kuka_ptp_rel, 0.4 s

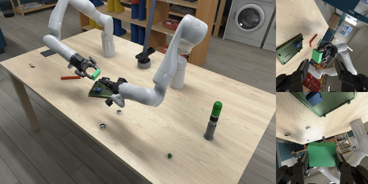R joints 3 49 -9 96 -64 67 -59, 479 13 171, -23 86 -45, -95 -11 29, 57. L joints -33 57 -25 93 -54 72 22, 541 185 197, -1 -97 -24, 49 -22 85, 61. Camera 1102 898 831, -60 -52 -61, -66 75 0

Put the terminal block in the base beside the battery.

R: PTP_REL {A1 15.45, A2 -9.53, A3 6.40, A4 2.92, A5 15.57, A6 -11.25, A7 -8.01}
R: GRIP(47.6)
L: PTP_REL {A1 -0.29, A2 -3.64, A3 6.47, A4 -9.03, A5 12.52, A6 4.99, A7 -3.29}
L: GRIP(55.3)
